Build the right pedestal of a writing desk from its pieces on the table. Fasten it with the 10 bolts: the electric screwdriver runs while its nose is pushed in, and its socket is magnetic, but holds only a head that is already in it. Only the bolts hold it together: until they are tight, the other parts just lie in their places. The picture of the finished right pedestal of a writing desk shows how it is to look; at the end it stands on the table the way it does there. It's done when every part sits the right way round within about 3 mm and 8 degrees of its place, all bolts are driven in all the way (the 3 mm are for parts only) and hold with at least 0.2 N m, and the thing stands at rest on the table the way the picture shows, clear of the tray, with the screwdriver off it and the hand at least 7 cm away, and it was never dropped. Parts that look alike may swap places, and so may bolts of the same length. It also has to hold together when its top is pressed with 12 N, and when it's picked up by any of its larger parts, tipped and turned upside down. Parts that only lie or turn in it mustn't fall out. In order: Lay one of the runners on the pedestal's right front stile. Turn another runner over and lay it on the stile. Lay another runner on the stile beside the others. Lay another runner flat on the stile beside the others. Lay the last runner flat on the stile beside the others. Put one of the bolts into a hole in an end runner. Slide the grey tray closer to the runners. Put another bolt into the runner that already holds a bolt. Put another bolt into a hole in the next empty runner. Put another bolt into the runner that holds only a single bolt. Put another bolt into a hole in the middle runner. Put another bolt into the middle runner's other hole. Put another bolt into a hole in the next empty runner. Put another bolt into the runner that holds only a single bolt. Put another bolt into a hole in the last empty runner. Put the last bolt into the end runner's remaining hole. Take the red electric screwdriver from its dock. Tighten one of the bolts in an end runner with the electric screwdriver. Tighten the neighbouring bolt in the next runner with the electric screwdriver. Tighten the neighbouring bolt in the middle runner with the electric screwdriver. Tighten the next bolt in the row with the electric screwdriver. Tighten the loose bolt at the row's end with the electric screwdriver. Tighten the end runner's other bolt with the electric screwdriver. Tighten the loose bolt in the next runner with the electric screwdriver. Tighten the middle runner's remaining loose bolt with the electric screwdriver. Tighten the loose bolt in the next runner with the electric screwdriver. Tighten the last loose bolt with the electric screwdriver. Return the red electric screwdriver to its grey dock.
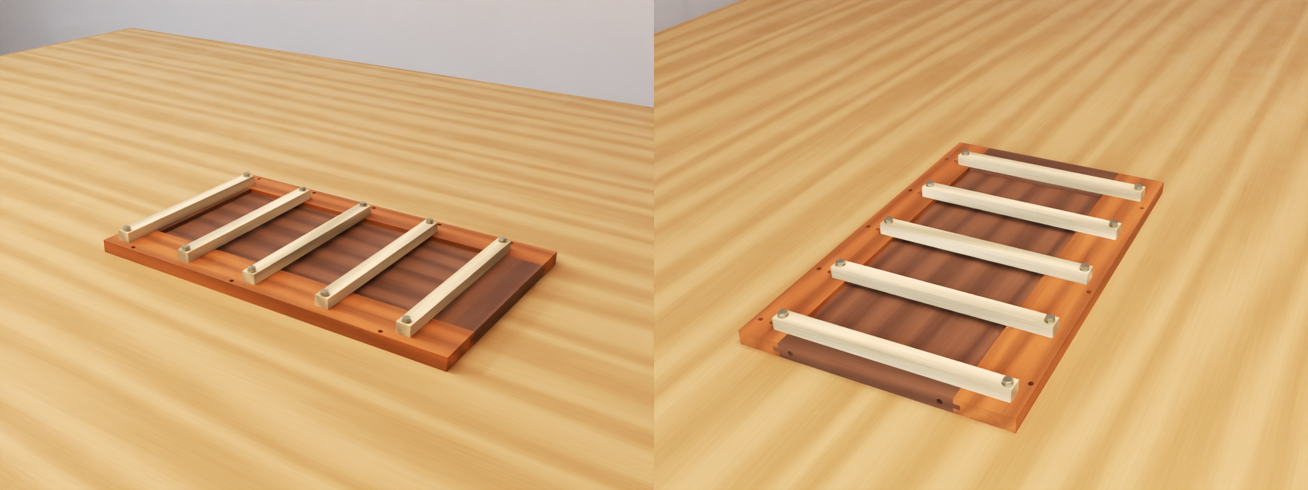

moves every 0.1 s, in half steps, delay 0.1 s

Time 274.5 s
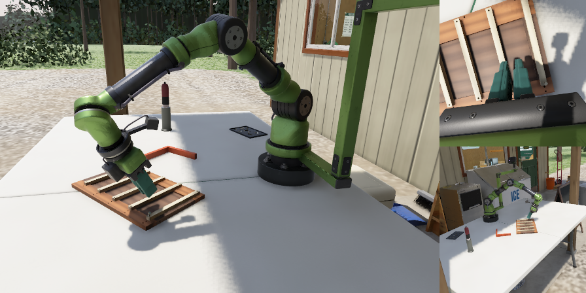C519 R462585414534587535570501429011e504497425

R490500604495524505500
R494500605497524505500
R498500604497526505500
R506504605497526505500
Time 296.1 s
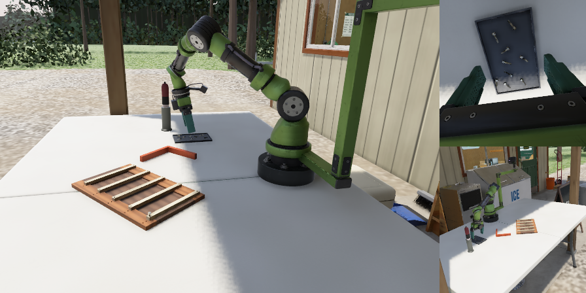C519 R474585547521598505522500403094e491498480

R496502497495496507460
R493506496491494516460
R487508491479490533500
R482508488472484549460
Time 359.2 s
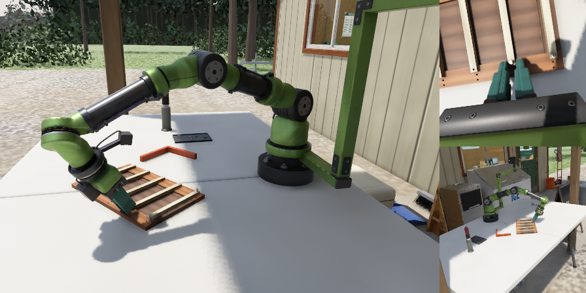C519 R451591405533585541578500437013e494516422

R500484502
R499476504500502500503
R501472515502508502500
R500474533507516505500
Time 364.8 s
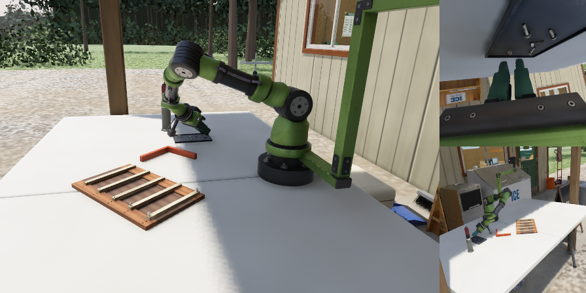C519 R490589550553564555428500569012e481514454

R502506500
R500506500
R500506500
R500506500
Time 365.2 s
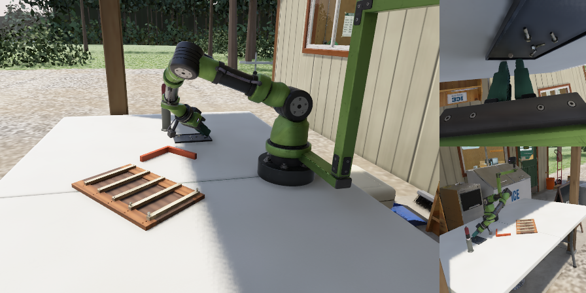C519 R490590550554565554428501570012e481514455

R500508500
R500508500
R500508500
R500508500
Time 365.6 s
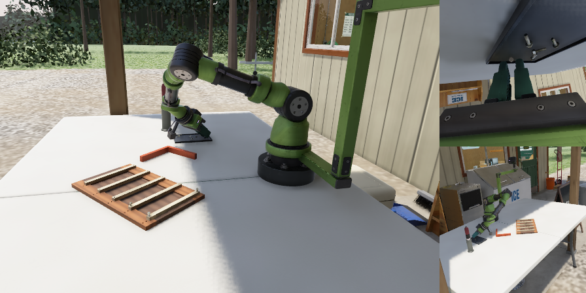C519 R490592550554565554428500570012e481515455

R500506500
R500506500500500498488
R500508500
R500500500500500502500
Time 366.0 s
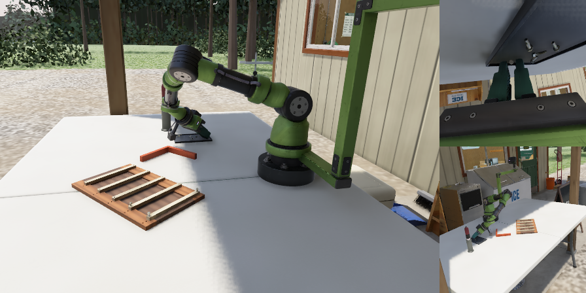C519 R490593550554564555429501570012e480516455

R500500498
hold
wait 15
R500498500
R500492500
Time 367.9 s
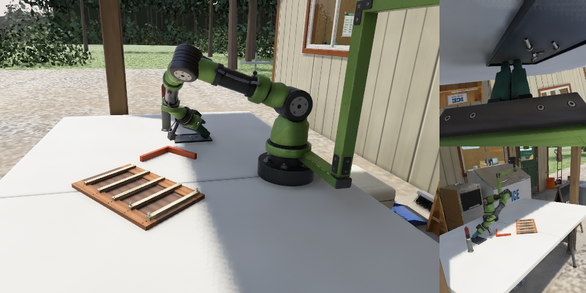C519 R490593550553565555429500570006e480516455

R500484498498500500500
R497476493
R492474478492498500500
R485478460484496501500
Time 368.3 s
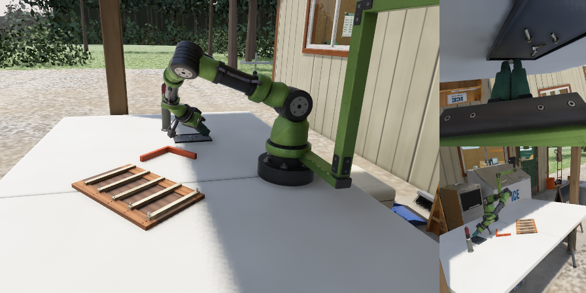C519 R490590549553565554428501570006e481514454

R478484438475494501500
R470490417469492502500
R466496406465490503500
R462500403462488505500
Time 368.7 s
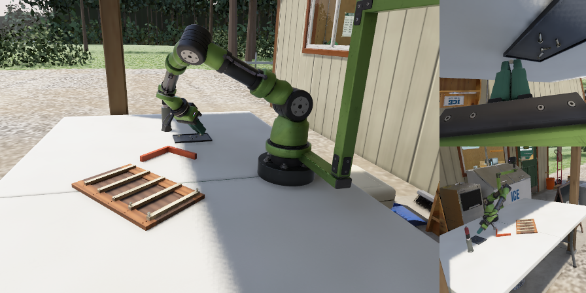C519 R485586536550574545425511565006e487503451

R462500403462488507500
R463498401462488507500
R465498399462486509500
R467500398461486511500
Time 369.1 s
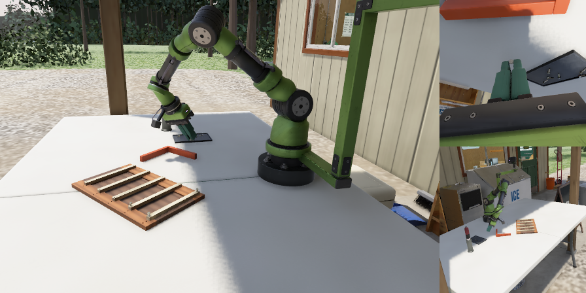C519 R478586515543586527419524553006e494493450

R471500398461484511500
R473500399459484512500
R475500399458484514500
R479500402460482515500
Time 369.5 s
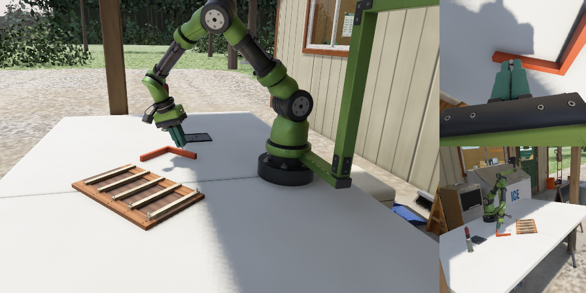C519 R471585493534594506411530535006e501485452

R485500403460482517500
R495500401460482519500
R507500402461482521500
R519500402463482521500
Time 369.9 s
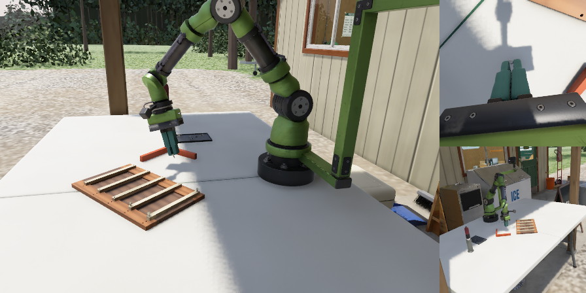C519 R468585472523595481404526514006e507480455

R525502403463482521500
R527502403465484522500
R525504417469486520500
R519508434476490518500
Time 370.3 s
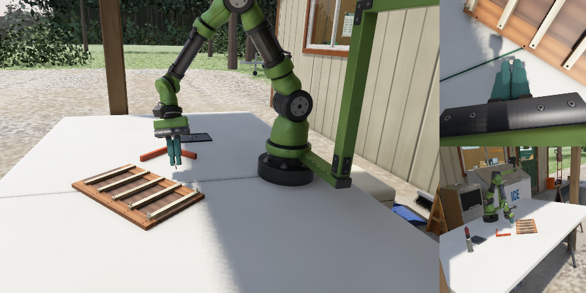C519 R473586451512590458401511495006e514475458

R512510458484494511500
R506510479491496504500
hold
hold
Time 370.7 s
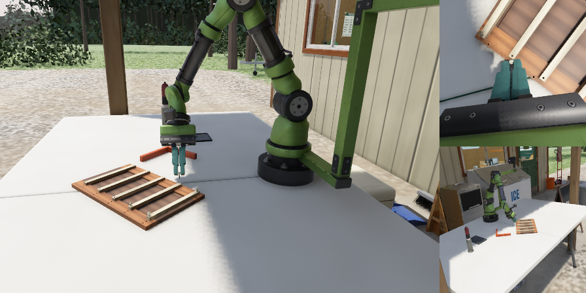C519 R476588441507585447401501489006e514475459

R500500500
hold
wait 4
R500500500500500502500
hold
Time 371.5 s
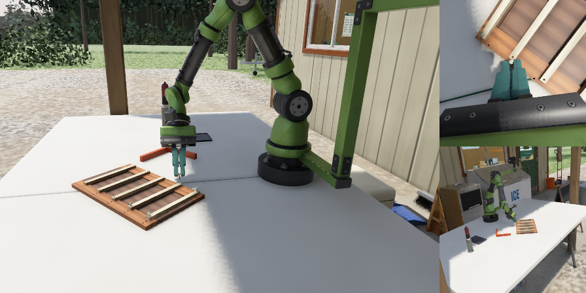C519 R476588441507585447401501489006e514475459

hold
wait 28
R500500498
R500502492
R500502488
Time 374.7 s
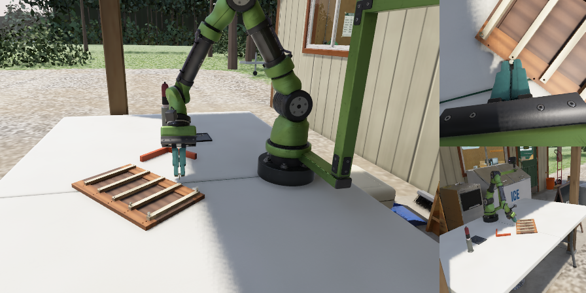C519 R476588440506585447401501489006e514475459

R500502488502500500500
R500502492
R501504496
hold
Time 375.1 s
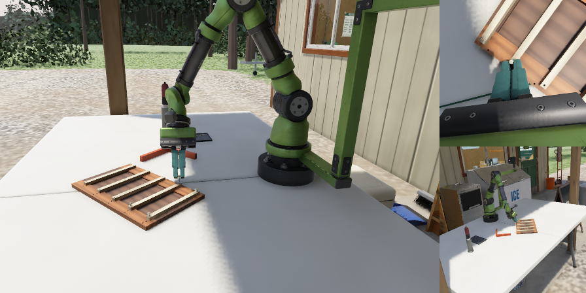C519 R476589438506585448401501489006e514475458

hold
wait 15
R498500500498498500500
R498502500496496499500
R498502500494492499500
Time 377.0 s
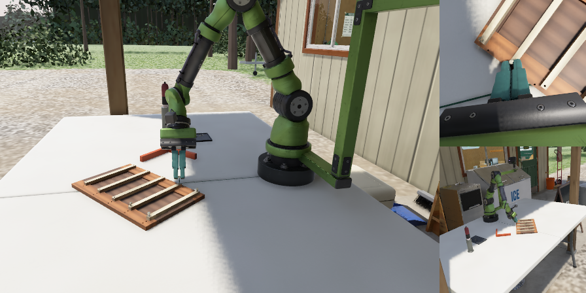C519 R476589438507585447401501488006e514475458

R500502500494492501500
R500502500496492501500
R500502500498496500500
R500504500
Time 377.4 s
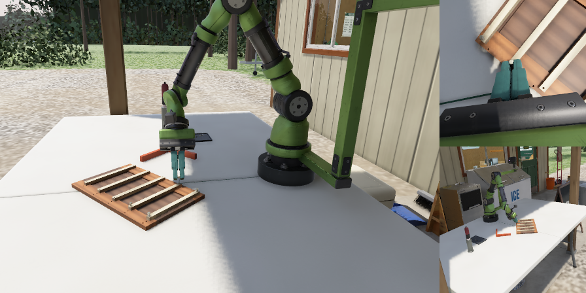C519 R476589438510583445401500483006e511477459

hold
R500502500
R500502500
R500504500
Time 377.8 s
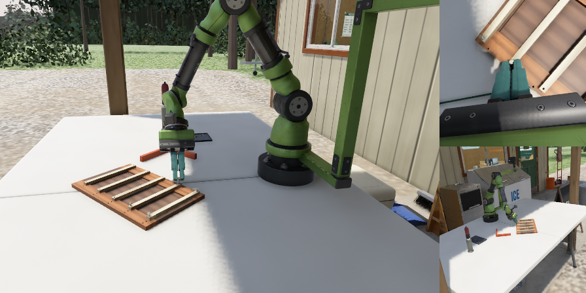C519 R476590438510583444402500482006e511477459

R500504500
R500504500
R500504500
hold
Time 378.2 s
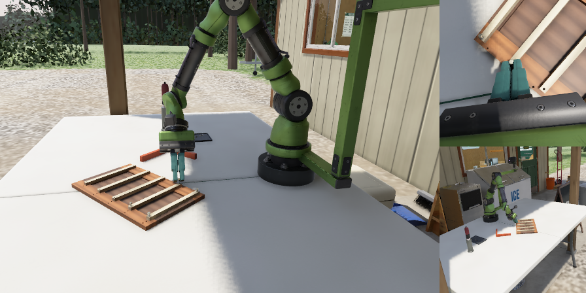C519 R476591438510583445402500482006e510478459

hold
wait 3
Re500500512
hold
hold
